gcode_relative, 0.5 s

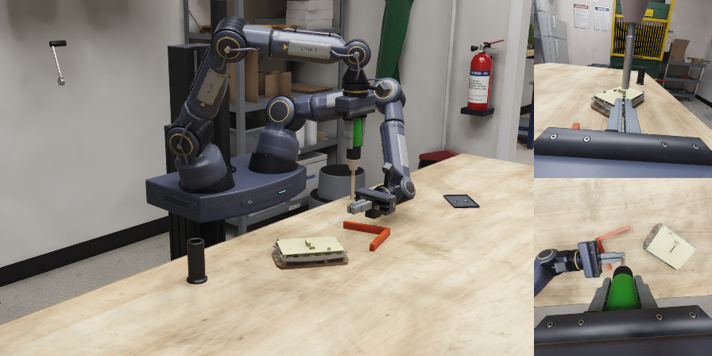R 515 -34 264, 0 0 -100, 1 -100 0, 35. L 515 -29 84, 1 -100 1, -100 -1 1, 3. Base. Camera 1480 -1347 644, -67 69 -28, 72 70 0

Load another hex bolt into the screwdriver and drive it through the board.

T1 G91 G1 X-0.4 Y0.2 Z-14.5 A0.0 B0.0 C0.0 S29.2
T2 G91 G1 X0.0 Y0.0 Z0.0 A0.0 B0.0 C0.0 S5.1
